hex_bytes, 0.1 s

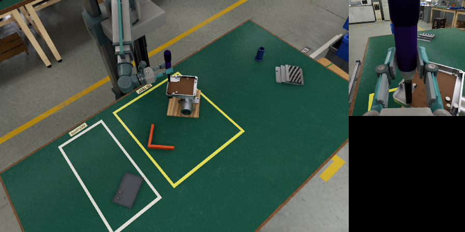R -74 952 911, 91 -6 40, 40 0 -92, 29. Base. Camera 1185, -4 84 55, 100 5 0

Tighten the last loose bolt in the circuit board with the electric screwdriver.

800800800800800800FFF800800800
